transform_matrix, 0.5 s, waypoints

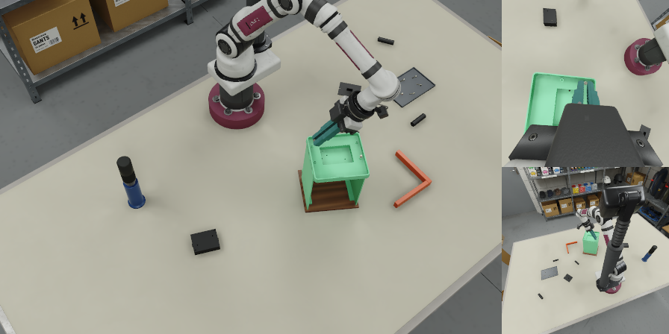R 344 1 974, -33 -39 -86, -85 51 9, 6. Camera 899 -643 2135, -43 33 -84, 61 79 0
matrix: -0.403 -0.853 -0.332 0.344 -0.762 0.514 -0.393 0.001 0.506 0.095 -0.857 0.974; gripper: 0.006

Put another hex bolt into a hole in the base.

matrix: -0.410 -0.854 -0.320 0.344 -0.757 0.515 -0.403 -0.001 0.509 0.077 -0.857 0.970; gripper: 0.000
